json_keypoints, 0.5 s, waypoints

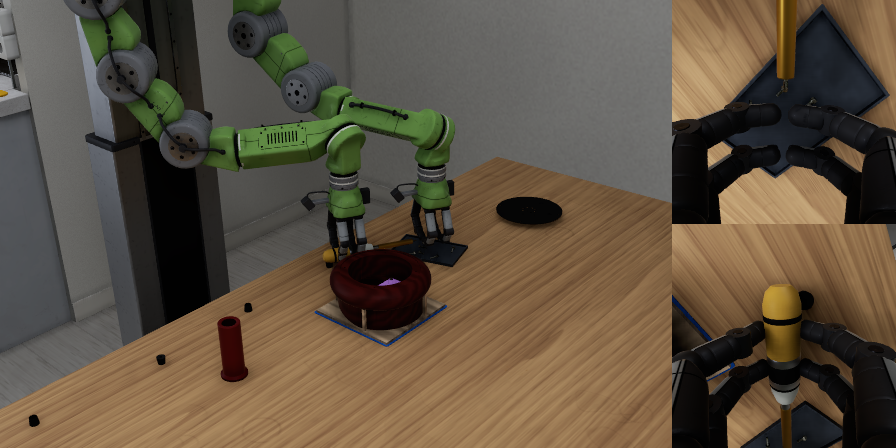R 394 110 41, 1 0 -100, -87 49 -1, 22, tips 19 -20 145, 18 18 145, -18 19 145, -18 -19 145. L 488 276 29, 0 0 -100, -87 50 0, 4, tips 18 10 131, 18 -10 131, -18 -10 130, -18 10 130. Base. Camera 1526 -1045 883, -64 64 -43, 72 69 -4
{"right": {"points": [393.0, 110.2, 161.4, 412.5, 99.9, 41.6, 376.0, 120.6, 41.2], "thumb": [18.6, -19.6, 145.3], "index": [18.4, 18.5, 145.2], "middle": [-18.4, 18.7, 145.0], "ring": [-18.4, -19.3, 145.3]}, "left": {"points": [487.9, 276.1, 148.9, 477.4, 282.1, 28.9, 498.4, 270.0, 28.9], "thumb": [18.2, 10.1, 130.7], "index": [18.4, -10.1, 130.7], "middle": [-18.4, -10.1, 130.2], "ring": [-18.4, 9.6, 130.4]}, "base": [0.0, 0.0, 0.000]}

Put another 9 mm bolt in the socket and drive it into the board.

{"right": {"points": [379.9, 95.2, 185.9, 401.9, 86.5, 67.5, 377.5, 97.8, 65.2], "thumb": [18.5, 7.7, 132.1], "index": [17.4, -21.5, 121.2], "middle": [-19.4, -21.3, 121.0], "ring": [-19.4, 21.7, 121.3]}, "left": {"points": [487.6, 274.9, 151.9, 479.7, 280.2, 31.9, 496.8, 269.8, 31.9], "thumb": [18.2, 6.0, 130.8], "index": [18.4, -6.5, 130.7], "middle": [-18.4, -6.7, 130.2], "ring": [-18.4, 6.7, 130.4]}, "base": [-0.1, -0.1, 0.000]}
